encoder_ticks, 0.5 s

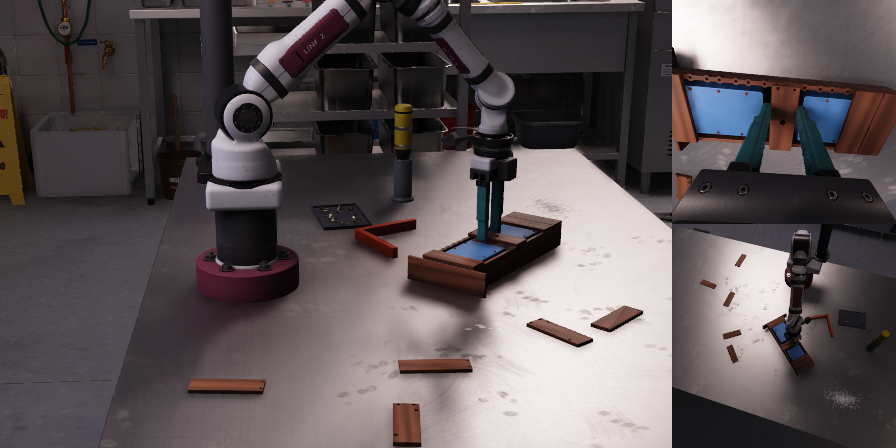R joints -11 42 97 -12 47 41, 421 85 55, 0 0 -100, 67 74 0, 32. Camera 49 -1636 621, 6 95 -30, 100 -6 -1
1918,2531,3152,1910,2583,2516,32

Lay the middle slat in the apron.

1918,2527,3163,1913,2572,2520,30
